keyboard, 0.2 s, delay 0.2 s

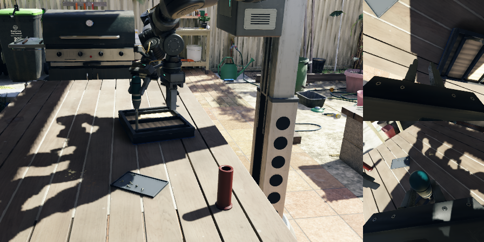R -164 345 1275, -29 63 -72, -93 -1 36, 36. L -30 362 1161, 0 100 0, -35 0 94, 28. Base. Camera 543, 1 34 94, 100 -2 0

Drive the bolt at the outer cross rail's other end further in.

R> x36
